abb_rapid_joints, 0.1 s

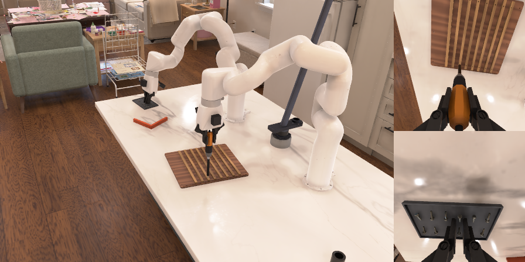R joints -53 25 6 122 18 27 105, 434 -706 791, 22 3 -97, -20 98 -2, 11. L joints 27 1 0 119 0 61 -62, 476 112 972, 0 0 -100, -100 0 0, 27. Camera 1141 1253 1740, -41 -77 -49, -89 46 2
T_ROB_R: MoveAbsJ [-53.0,25.5,5.9,121.5,18.2,26.6,104.7], vmax, fine, tool0;
T_ROB_R: g_MoveTo 11.0;
T_ROB_L: MoveAbsJ [27.3,0.9,0.3,118.6,0.1,60.5,-62.3], vmax, fine, tool0;
T_ROB_L: g_MoveTo 26.6;

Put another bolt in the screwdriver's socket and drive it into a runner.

T_ROB_R: MoveAbsJ [-53.0,25.5,5.9,121.7,18.3,26.4,104.6], vmax, fine, tool0;
T_ROB_L: MoveAbsJ [27.3,0.8,0.3,118.7,0.1,60.5,-62.2], vmax, fine, tool0;
T_ROB_L: g_MoveTo 1.1;
